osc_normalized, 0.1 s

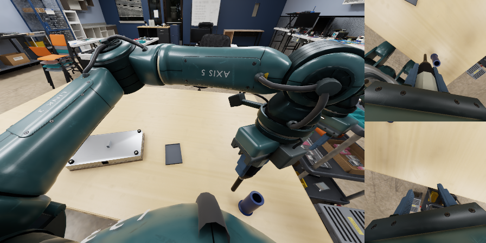R 470 -361 182, -1 0 -100, 87 50 0, 60. L 277 -110 254, -1 1 -100, 46 -89 -1, 33. Base. Head 10 41. Camera 113 15 514, 74 13 -66, 17 -98 0

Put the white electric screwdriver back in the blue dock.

[0.000, 0.000, 0.000, 0.000, 0.000, 0.000, -0.09, -0.010, -0.115, 0.001, 0.000, 0.002, -0.062, 1.00, 0.000, 0.000, 0.000, 0.000, 0.000]
